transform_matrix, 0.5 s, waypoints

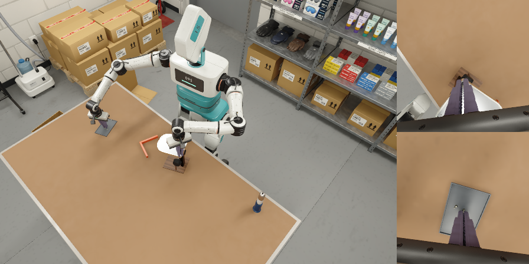R 477 -502 17, -16 -6 -98, 37 -93 0, 2. L 484 164 220, 0 0 -100, 86 -52 0, 5. Base. Camera 1201 757 1615, -51 -34 -79, -55 84 0
right matrix: 0.917 0.366 -0.162 0.477 0.360 -0.931 -0.061 -0.502 -0.173 -0.002 -0.985 0.017; gripper: 0.002
left matrix: 0.518 0.856 -0.002 0.484 0.856 -0.518 -0.004 0.164 -0.004 0.000 -1.000 0.220; gripper: 0.005
base: 0.000 0.000 0.000

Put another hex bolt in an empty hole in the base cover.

right matrix: 0.916 0.366 -0.165 0.477 0.361 -0.931 -0.061 -0.502 -0.176 -0.003 -0.984 0.016; gripper: 0.000
left matrix: 0.518 0.856 -0.003 0.484 0.856 -0.518 -0.003 0.164 -0.004 -0.001 -1.000 0.219; gripper: 0.020
